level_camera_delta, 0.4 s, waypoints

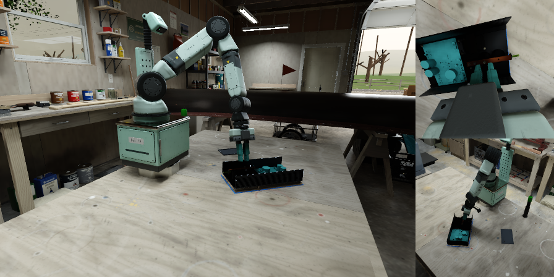R 152 323 886, 8 96 -27, -97 1 -25, 16. Camera 418, 0 26 97, 100 -1 0

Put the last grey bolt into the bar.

R500495499500500500500
